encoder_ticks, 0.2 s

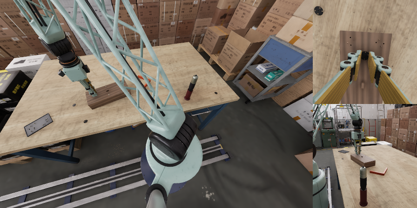R joints 5 30 120 0 30 -59, 666 -51 92, -1 0 -100, 81 -58 -1, 20. Torso joints 9. Base. Camera 17 148 668, 29 -49 -82, -86 -51 0
2100,2393,3411,2047,2394,1380,20,9,0,0,2048

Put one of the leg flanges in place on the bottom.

2100,2398,3413,2047,2386,1382,20,9,0,0,2048
